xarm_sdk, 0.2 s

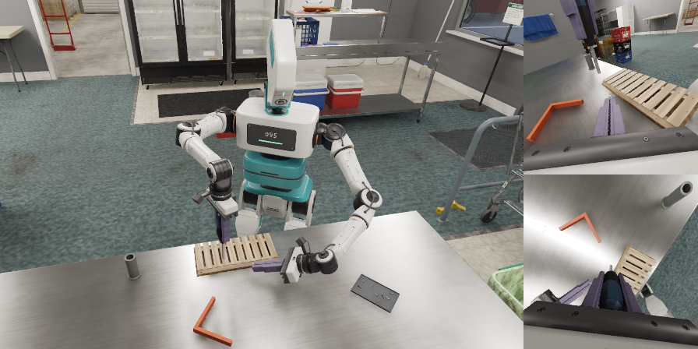R 566 -45 222, 0 0 -100, -64 -76 0, 30. L 548 70 85, -1 -91 -42, -100 4 -7, 2. Base. Camera 1360 302 1035, -80 -22 -55, -28 96 3
right.set_servo_cartesian([566.3, -45.1, 222.3, -179.8, -0.2, -40.1])
right.set_gripper_position(201)
left.set_servo_cartesian([548.0, 70.1, 85.3, -170.9, -65.0, -100.4])
left.set_gripper_position(10)
base.move(0.0, 0.0, 0.0)

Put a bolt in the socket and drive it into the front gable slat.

right.set_servo_cartesian([566.2, -45.0, 223.4, -179.8, -0.2, -40.1])
right.set_gripper_position(0)
left.set_servo_cartesian([558.3, 22.3, 81.4, -172.2, -73.6, -98.3])
left.set_gripper_position(1)
base.move(0.0, 0.1, 0.0)
